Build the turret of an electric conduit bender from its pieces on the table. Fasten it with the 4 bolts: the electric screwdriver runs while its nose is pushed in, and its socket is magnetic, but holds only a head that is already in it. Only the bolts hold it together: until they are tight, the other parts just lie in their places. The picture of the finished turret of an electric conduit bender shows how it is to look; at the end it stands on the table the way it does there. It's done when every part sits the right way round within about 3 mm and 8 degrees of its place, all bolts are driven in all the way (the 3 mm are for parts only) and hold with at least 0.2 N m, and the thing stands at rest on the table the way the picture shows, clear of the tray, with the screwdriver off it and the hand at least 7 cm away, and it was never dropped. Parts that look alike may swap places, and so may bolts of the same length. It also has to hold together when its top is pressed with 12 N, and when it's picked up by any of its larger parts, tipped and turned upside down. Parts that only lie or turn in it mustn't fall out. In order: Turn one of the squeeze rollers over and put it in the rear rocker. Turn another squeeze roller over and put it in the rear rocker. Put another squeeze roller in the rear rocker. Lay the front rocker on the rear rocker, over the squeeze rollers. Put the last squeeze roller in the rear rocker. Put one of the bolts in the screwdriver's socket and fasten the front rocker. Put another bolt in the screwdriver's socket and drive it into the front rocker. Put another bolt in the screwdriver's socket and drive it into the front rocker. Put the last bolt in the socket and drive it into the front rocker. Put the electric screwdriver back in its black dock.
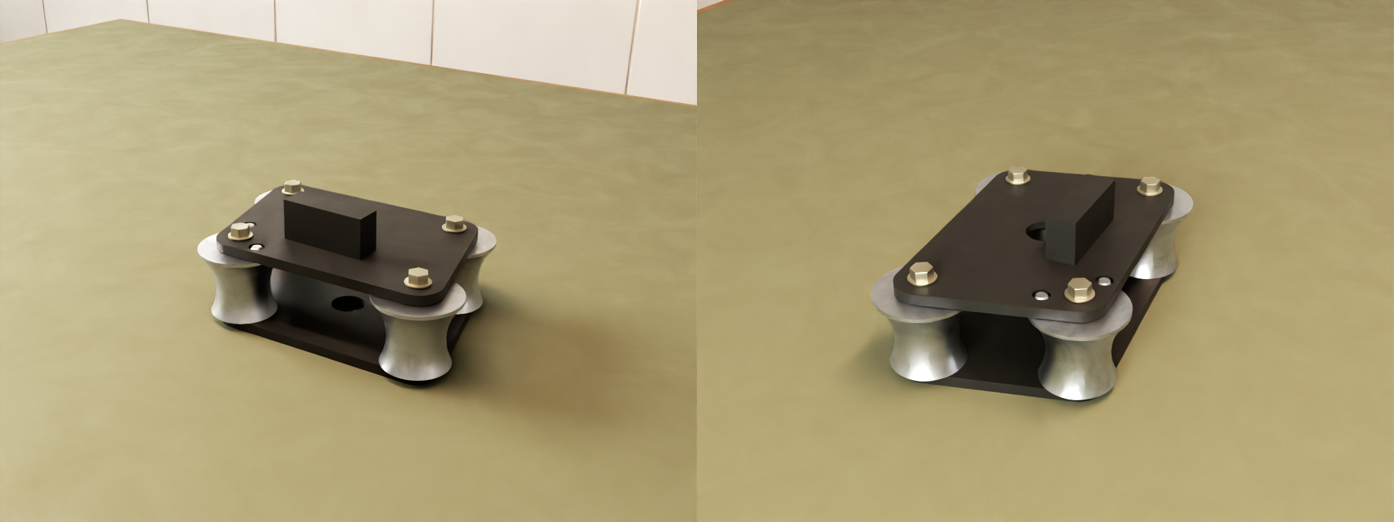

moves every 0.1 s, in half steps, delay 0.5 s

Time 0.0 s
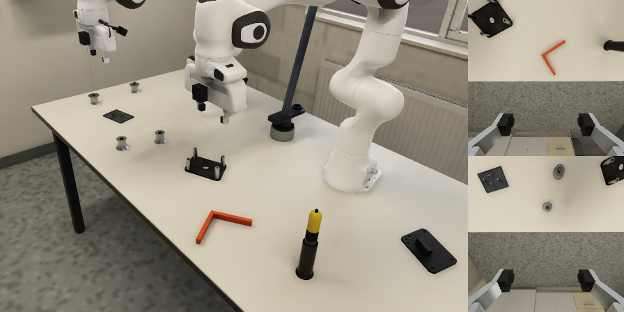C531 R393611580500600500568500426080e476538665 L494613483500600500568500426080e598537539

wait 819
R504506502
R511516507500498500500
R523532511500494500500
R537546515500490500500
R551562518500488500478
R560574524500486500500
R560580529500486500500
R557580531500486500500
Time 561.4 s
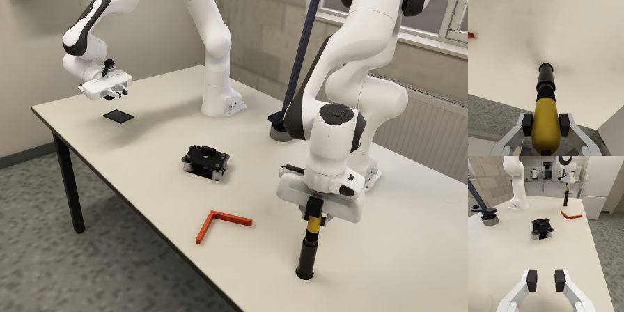C531 R405651597583522449447500415021e435557668 L559657436500600500590500457031e600540525

L500496500
L500488500
L500474500
L500456500
L500444500
L502438499
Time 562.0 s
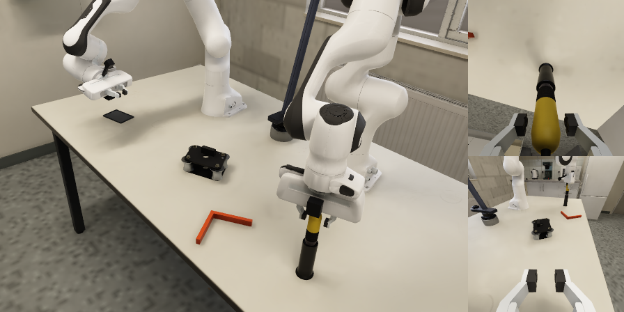C531 R405651597583522449447500415021e435557668 L559657436500600500590500457046e600540525

L503446501
L502460499
L500476500
hold
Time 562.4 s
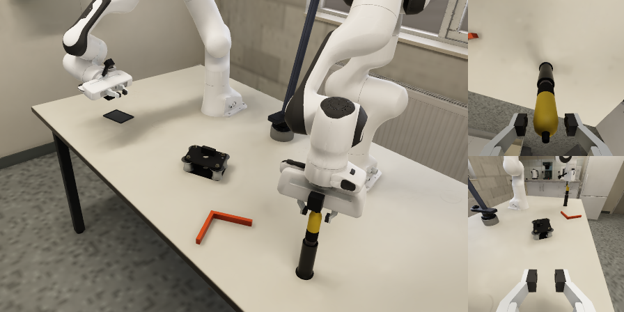C531 R405651597583522449447500415021e435557668 L559650436500600500590500457046e603538529

hold
hold
L500500500
hold
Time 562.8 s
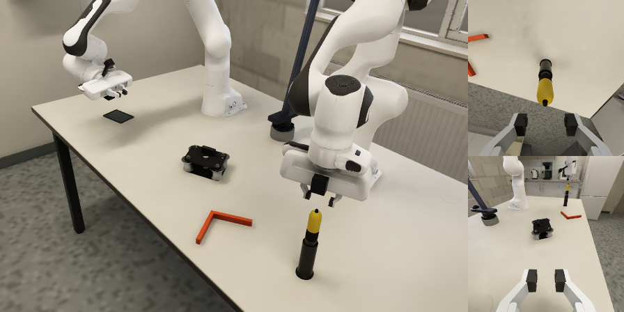C531 R405651597583522449447500415021e435557668 L560641436500600500590500457046e606537533

hold
hold
hold
hold
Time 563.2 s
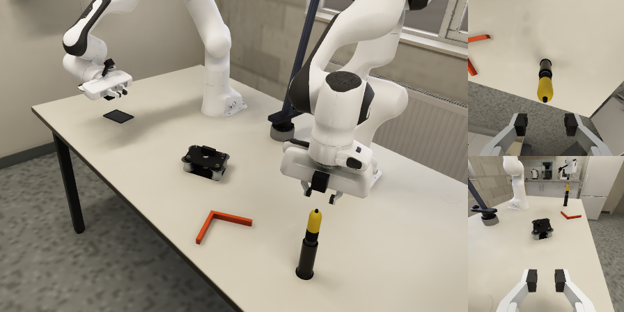C531 R405651597583522449447500415021e435557668 L560640436500600500590500457046e606537534

hold
hold
hold
hold
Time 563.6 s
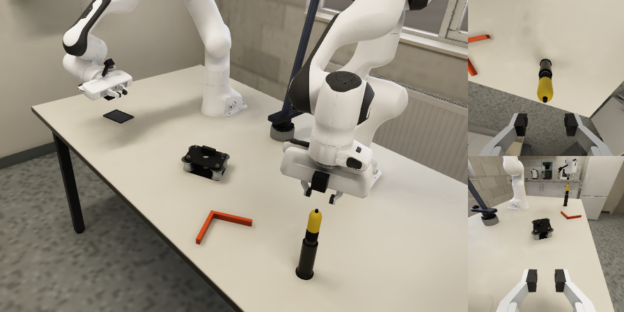C531 R405651597583522449447500415021e435557668 L560640436500600500590500457046e606537534

hold
hold
hold
hold
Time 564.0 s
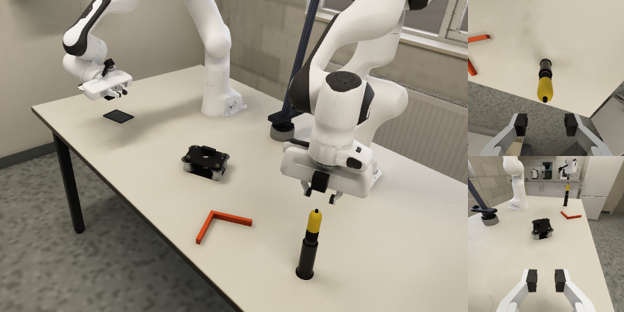C531 R405651597583522449447500415021e435557668 L560640436500600500590500457046e606537534

done
